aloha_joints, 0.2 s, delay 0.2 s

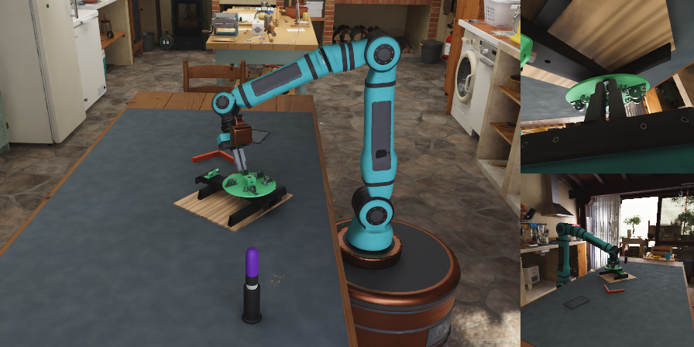R joints -6 -1 116 34 83 -123, 545 174 106, -29 53 -80, -87 -48 0, 6. Base. Camera 379 1782 846, 6 -90 -43, -100 -7 1
[-0.103, -0.018, 2.021, 0.592, 1.455, -2.145, 0.05, 0.000, 0.000, 0.000]

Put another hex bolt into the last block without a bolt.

[-0.101, -0.014, 2.026, 0.597, 1.455, -2.152, 0.00, 0.000, 0.000, 0.000]
